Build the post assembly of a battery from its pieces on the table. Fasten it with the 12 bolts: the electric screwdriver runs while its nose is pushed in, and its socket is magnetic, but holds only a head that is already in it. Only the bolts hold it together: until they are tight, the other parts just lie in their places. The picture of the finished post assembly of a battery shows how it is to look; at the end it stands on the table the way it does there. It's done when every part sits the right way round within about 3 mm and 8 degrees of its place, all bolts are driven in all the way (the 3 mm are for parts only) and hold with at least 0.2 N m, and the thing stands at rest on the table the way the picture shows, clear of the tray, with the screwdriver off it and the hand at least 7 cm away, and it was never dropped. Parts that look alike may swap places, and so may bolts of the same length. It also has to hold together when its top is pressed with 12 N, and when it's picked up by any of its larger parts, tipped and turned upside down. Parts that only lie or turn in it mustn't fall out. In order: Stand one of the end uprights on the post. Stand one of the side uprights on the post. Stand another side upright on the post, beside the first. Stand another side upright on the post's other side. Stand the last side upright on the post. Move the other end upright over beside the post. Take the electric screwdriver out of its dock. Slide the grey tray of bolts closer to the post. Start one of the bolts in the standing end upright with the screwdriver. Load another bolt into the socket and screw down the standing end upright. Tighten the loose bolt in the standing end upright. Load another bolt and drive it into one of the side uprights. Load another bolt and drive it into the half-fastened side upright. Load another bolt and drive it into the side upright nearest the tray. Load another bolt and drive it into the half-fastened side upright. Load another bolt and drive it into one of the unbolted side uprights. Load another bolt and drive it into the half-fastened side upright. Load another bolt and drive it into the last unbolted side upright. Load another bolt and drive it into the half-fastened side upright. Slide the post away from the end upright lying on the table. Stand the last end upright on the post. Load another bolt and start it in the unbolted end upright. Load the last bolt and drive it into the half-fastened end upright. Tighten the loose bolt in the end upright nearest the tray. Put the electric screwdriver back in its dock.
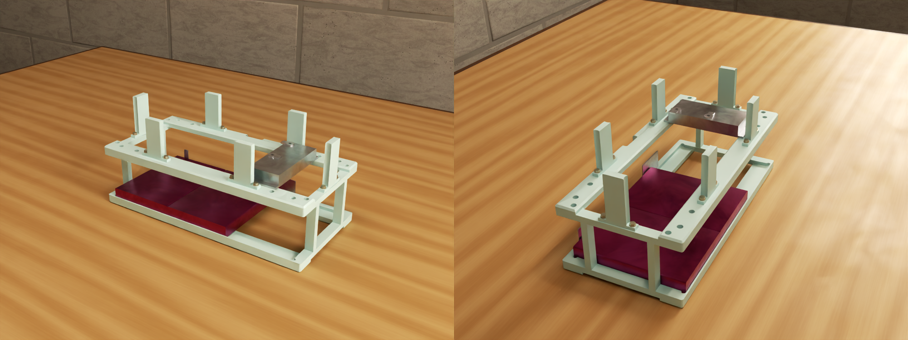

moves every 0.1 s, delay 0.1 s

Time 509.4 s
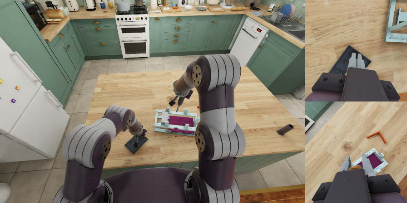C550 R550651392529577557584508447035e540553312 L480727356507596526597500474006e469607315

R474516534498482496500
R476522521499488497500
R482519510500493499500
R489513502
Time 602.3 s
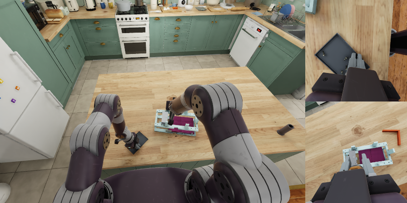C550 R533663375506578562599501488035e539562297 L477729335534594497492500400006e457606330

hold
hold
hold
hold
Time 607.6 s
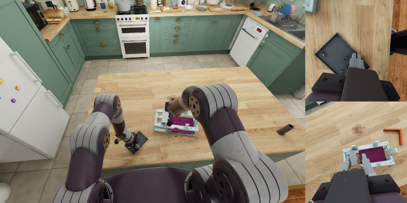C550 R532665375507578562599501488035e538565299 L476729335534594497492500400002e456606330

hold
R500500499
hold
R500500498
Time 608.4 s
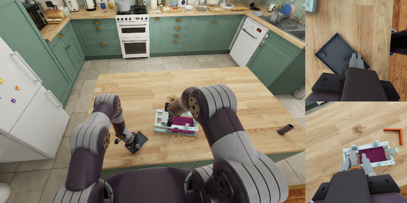C550 R532666375507578563599501488035e538565299 L476729335534594497492500400002e456606330

hold
hold
hold
hold
hold
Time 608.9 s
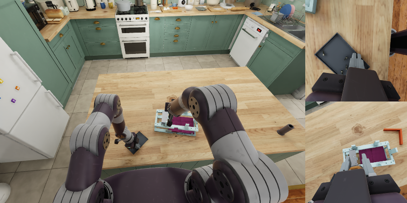C550 R532666375507578562599501488035e538565299 L476729335534594497492500400002e457606330

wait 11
R500501498
R500504498
R500506498
R499505499
R500504499
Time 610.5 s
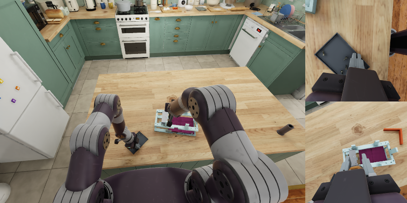C550 R532667375507578563599501488035e538566300 L476729335534594497492500400002e457606330

R500504498
R500504498
hold
hold
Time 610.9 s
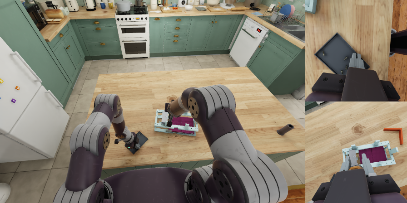C550 R532667375507578563599501488035e538566300 L476729335534594497492500400002e457606330

R500503499
hold
hold
hold
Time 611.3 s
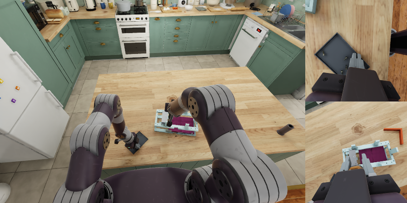C550 R532668375507578562599501488035e538566300 L477729335534594497492500400002e457606330

hold
R500503498
hold
hold
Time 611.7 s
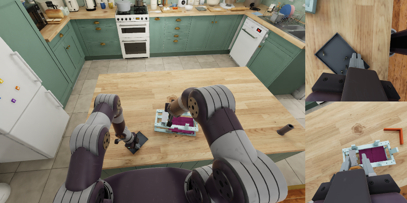C550 R532668375507578563599501488035e538566299 L476729335534594497492500400002e457606330

hold
hold
R500503498
hold
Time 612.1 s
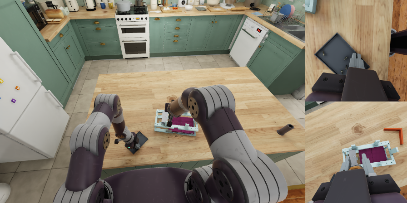C550 R532668375507578563599501488035e538566299 L477729335534594497492500400002e457606330

hold
R500503499
hold
R500504498
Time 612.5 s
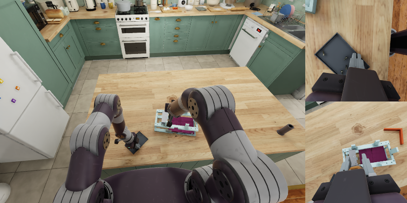C550 R532668375507578562599501488035e538567300 L477729335534594497492500400002e457606330

hold
hold
hold
hold
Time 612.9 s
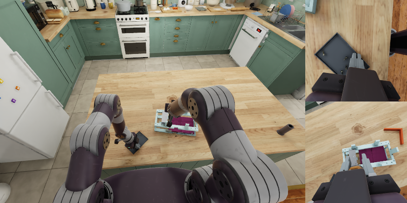C550 R532668375507578563599501488035e538567300 L476729335534594497492500400002e457606330

hold
hold
R500503498
hold
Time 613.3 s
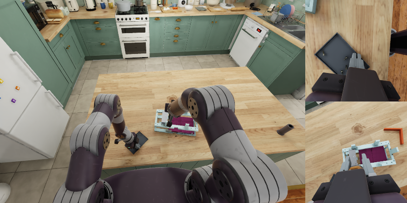C550 R532668375507578563599501488035e538567299 L477729335534594497492500400002e457606330

R500504498
hold
hold
hold
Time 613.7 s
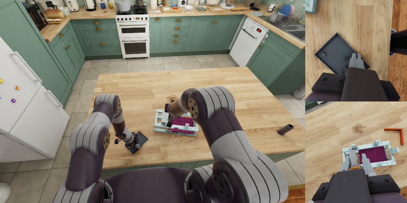C550 R532668375506578563599501488035e538567300 L477729335534594497492500400002e457606330

hold
hold
hold
Re493487527
hold
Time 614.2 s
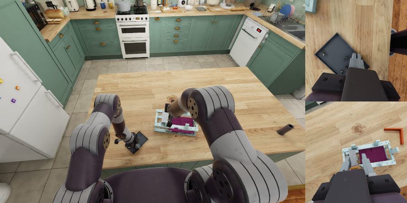C550 R532669375507578563599501488035e538567300 L476730335534594497492500400002e457606330

R499505500
R500504498
hold
hold
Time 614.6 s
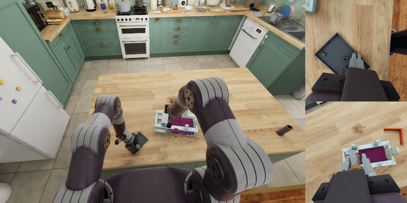C550 R532671375507577563599501488035e536565306 L477732335534594497492500400002e457608330

R500503498
hold
hold
hold
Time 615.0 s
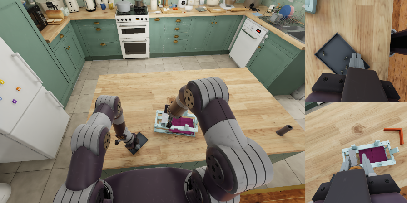C550 R532671375507578563599501488035e536565306 L477732335534594497492500400002e457608330

hold
R500503498
hold
hold
hold
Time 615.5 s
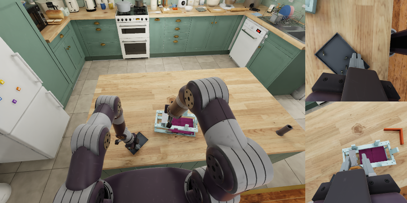C550 R532671375507578563599501488035e536565306 L477732335534594497492500400002e457608330

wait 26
R500498498 L500495499
R501491498 L500489500501502500500
R506480496 L502487501505512499500
R513467495 L504487502510525498500
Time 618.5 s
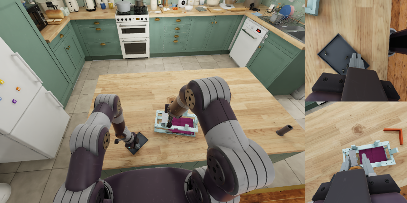C550 R533669375507578563599501488035e536564304 L477729335534594498488502401002e457606329

R515471489501498497500 L505491503513534497500
R512482483502495494500 L506496505515538497500
R509491478502494492500 L506499506517539497500
R508496473502494492500 L506499506518540497500
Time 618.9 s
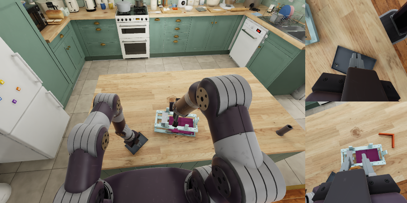C550 R538658368508576565600494494035e540555295 L479726338537593498436524427002e457604328

R499497470503494496500e500494485 L505498507518540498500
R487497470505493500500e497494489 L505498506518540498500
R482500477504495503500 L505499506518540498500
R482505485503497506500e495502503 L505499506518540498500
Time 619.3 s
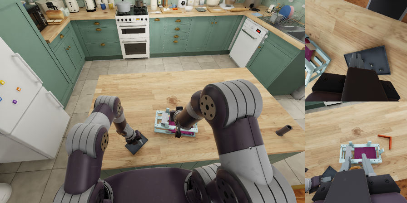C550 R536659358505572570600492502035e540554290 L481727341539592500410538477002e457605327

R486510494501499507500 L505499506518539499500
R489514500500500508500e495509521 L505500506519539499500
R491515503500501508500 L506500506519540499500
R492513503500501508500 L506499506519540500500
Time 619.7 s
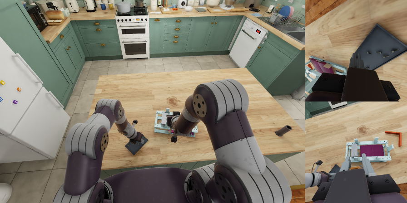C550 R530665357496570571600503502035e538558294 L484728344540592501417536542002e458608325

R493511501499501508500 L505498505519539500500
R494510500499501508500 L505498505519539500500
R494509501499501508500 L504499505519537500500
R495509501499500507500 L504499505517534500500
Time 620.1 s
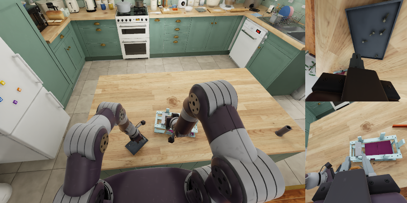C550 R527671358489570570599515500035e537563300 L486728347541591503458516589002e460610322

R495507501499500507500 L503499504513525501500
R495507500499500508500 L502499502508516501500
R494506501499499508500 L501499501504508500500
R495506500498499507500
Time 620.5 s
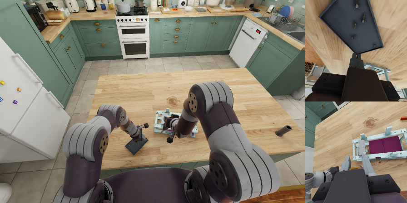C550 R525675359481569570596526500035e538567303 L488728348541591504490500599002e460611320

R495506500498499507500
R495506500499498508500
R495505500499497508500
R495505499498497507500
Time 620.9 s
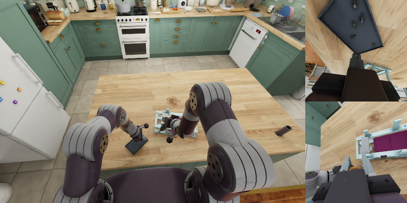C550 R523678360472568567593537501035e540570307 L488728348541591504490500600002e460611320

R495505499498497507500
R496504500498496507500
R496504500498496507500
R495505500498496507500
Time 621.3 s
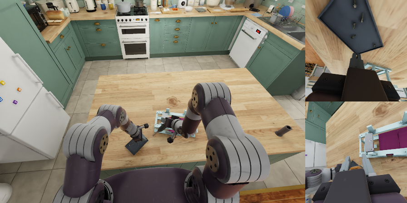C550 R521681360461567563588547505035e543574311 L488728348541591504490500600002e460611320

R494507499498497506500
R492509498498497506500
R492509498499497504500
R493508498
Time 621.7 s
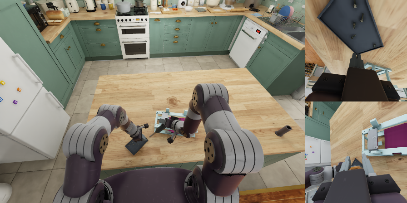C550 R517685360452565559583555507035e546578315 L487728348541591504490500600002e460611320

R495505498499500501500
R498501498
hold
R500499498
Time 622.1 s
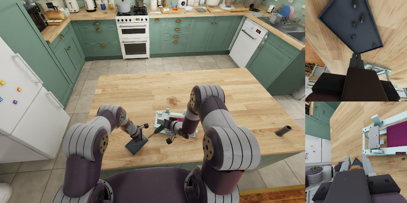C550 R516687360451564559583556507035e545582317 L488728348541591504490500600002e460611320

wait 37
R499499499
R497500499
R496501499
R496502500
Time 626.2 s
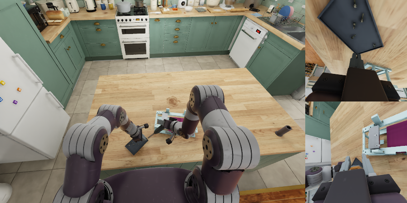C550 R515688360451565559583556507035e544582317 L487728348541591504490500600002e460611320

R496503500
R496503500 L500498499
R496502499
R498501498
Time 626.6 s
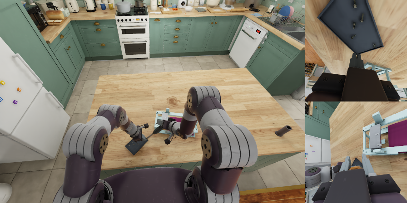C550 R514690361451564559583556507035e543584318 L488728348541591504490500600002e460611320

R499500498
hold
R499499499
hold
hold
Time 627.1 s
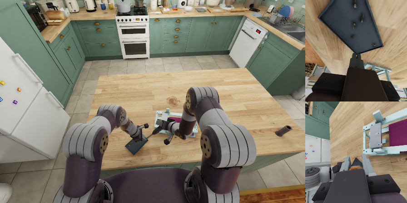C550 R513691361451565559583556507035e542585318 L487728348541591504490500600002e460611320

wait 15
R499500499
hold
R498501498 L500498499
R497502498
R497503498
R497503499
